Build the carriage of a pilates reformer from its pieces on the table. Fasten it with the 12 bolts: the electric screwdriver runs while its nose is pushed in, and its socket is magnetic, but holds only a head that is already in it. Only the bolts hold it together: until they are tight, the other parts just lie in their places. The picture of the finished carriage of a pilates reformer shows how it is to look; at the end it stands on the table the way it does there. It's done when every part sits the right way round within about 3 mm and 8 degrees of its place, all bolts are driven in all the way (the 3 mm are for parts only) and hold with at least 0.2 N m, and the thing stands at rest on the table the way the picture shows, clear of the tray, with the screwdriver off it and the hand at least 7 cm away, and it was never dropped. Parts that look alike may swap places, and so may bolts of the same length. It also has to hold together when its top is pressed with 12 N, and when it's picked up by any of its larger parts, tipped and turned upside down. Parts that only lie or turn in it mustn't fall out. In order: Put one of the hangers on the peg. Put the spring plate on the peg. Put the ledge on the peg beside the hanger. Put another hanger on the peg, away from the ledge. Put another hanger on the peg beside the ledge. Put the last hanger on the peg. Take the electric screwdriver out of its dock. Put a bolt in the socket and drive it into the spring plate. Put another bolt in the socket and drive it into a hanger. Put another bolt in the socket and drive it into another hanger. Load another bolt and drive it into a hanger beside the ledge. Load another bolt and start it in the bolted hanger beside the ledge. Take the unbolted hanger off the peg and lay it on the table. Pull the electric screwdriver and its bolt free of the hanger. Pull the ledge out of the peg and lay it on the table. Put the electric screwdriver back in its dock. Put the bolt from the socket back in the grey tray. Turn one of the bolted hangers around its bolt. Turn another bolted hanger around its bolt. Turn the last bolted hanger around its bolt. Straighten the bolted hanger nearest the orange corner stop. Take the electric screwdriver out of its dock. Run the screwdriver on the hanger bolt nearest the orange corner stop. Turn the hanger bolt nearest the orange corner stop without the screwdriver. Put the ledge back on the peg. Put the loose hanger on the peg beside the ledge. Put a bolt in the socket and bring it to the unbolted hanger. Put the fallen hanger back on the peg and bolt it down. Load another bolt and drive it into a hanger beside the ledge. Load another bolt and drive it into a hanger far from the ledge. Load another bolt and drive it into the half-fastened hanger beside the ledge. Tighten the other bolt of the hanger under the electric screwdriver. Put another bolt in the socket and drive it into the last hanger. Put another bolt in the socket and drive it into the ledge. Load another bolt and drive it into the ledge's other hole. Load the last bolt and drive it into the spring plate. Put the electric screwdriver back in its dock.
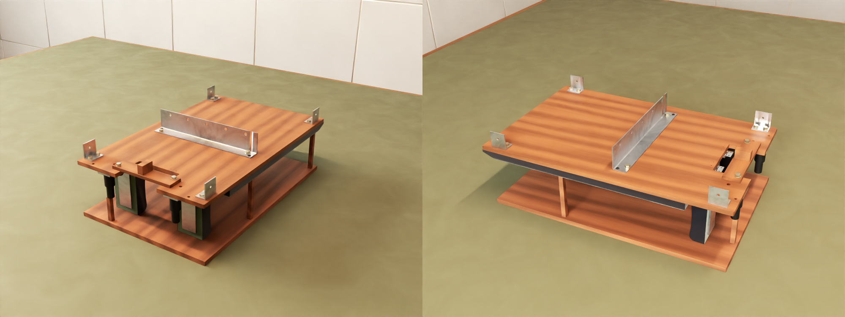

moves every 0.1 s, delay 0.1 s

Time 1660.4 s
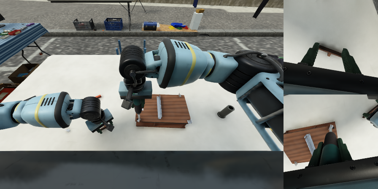C552 R495598308503600501400503499032e570548304 L449644299501600500424501436056e378569276

hold
hold
R500500500
R500502500
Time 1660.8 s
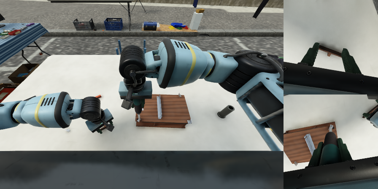C552 R495598308503600501400503499032e570548304 L449644299501600500424501436056e378569276

R500505499
hold
hold
R501501500
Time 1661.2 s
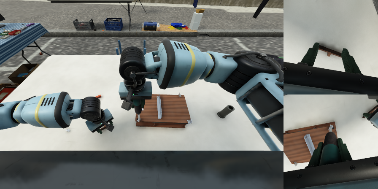C552 R495597308503600502400503500032e571547304 L450642300501600500423501436056e379567277

R502500500
R502500499
hold
R500501500
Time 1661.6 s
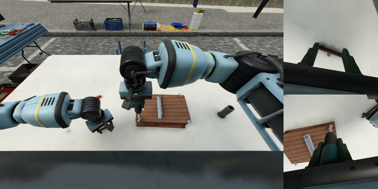C552 R495598308503600502400503499032e570549304 L449644299501600500424501436056e379569276

R500501500
hold
hold
hold
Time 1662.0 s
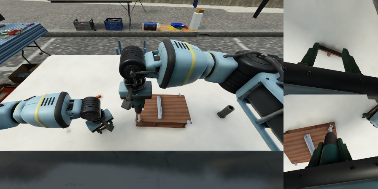C552 R495596308503600502400503500032e571547304 L450642300501600500423501436056e379567277

hold
hold
hold
hold
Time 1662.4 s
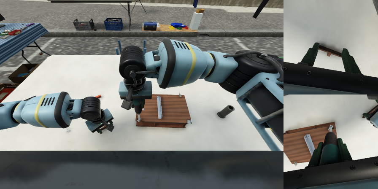C552 R495596308503600502400503500032e571547304 L450642300501600500423501436056e379567277

hold
hold
hold
hold
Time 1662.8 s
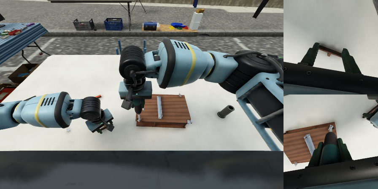C552 R495596308503600501400503500032e571547304 L450642300501600500423501436056e379567277

hold
hold
hold
hold
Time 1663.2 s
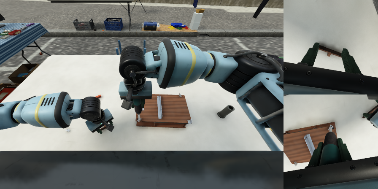C552 R495596308503600502400503500032e571547304 L450642300501600500423501436056e379567277

hold
hold
hold
hold
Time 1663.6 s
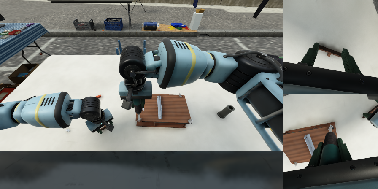C552 R495596308503600502400503500032e571547304 L450642300501600500423501436056e379567277

hold
R500500500
R500498500
R500495500
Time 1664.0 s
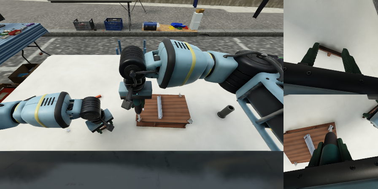C552 R495596308503600501400503500032e571547304 L450642300501600500423501436056e379567277

hold
hold
hold
hold
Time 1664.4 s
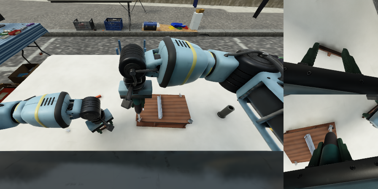C552 R495597308503600501400503499032e570548304 L449644299501600500424501436056e378569276

hold
hold
hold
hold
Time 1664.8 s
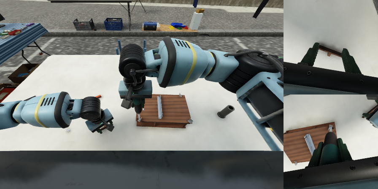C552 R495597308503600501400503499032e570548304 L449644299501600500424501436056e378569276

hold
hold
hold
hold
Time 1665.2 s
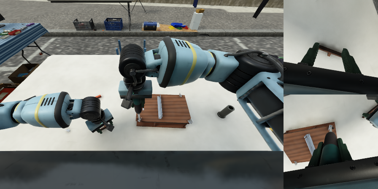C552 R495597308503600501400503499032e570548304 L449644299501600500424501436056e378569276

hold
hold
hold
hold
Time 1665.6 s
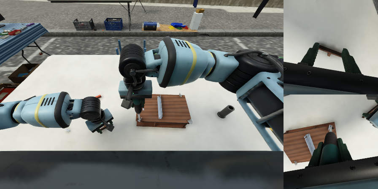C552 R495597308503600501400503499032e570548304 L449644299501600500424501436056e378569276

hold
hold
hold
hold
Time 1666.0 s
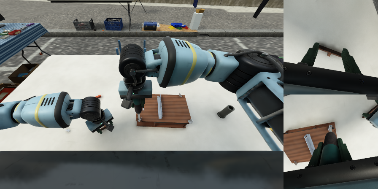C552 R495597308503600501400503499032e570548304 L449644299501600500424501436056e378569276

hold
hold
hold
hold
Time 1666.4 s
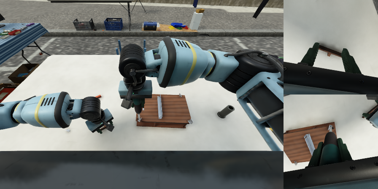C552 R495597308503600501400503499032e570548304 L449644299501600500424501436056e378569276

hold
hold
hold
hold
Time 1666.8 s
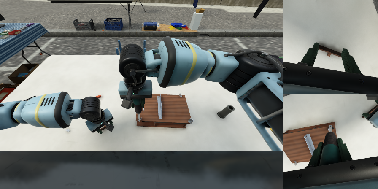C552 R495597308503600501400503499032e570548304 L449644299501600500424501436056e378569276

hold
hold
hold
hold
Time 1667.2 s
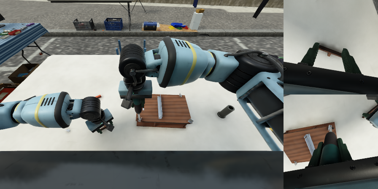C552 R495597308503600501400503499032e570548304 L449644299501600500424501436056e378569276

hold
hold
hold
hold
